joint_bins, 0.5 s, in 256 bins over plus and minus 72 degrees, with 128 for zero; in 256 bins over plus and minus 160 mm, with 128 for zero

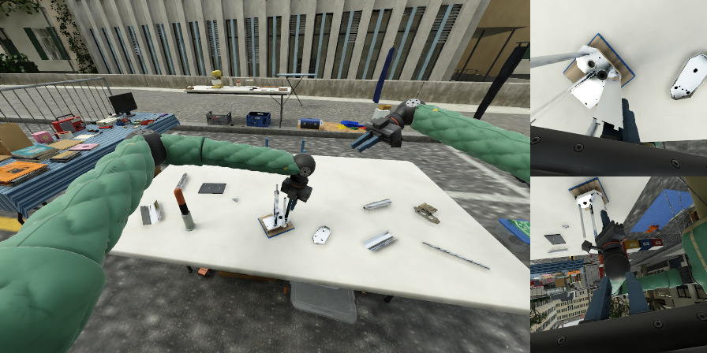R joints 87 54 -78 91 -34 85 104, 772 -236 396, -37 78 -50, -91 -42 0, 22. L joints 91 25 -100 105 -94 86 57, 707 -23 138, 1 11 -99, -40 -91 -10, 0. Torso joints 646. Base. Camera 153 9 664, 82 12 -56, 14 -99 0

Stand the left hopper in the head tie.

128 128 128 128 128 128 128 51 126 132 131 129 129 123 128 0 128 128 128 128
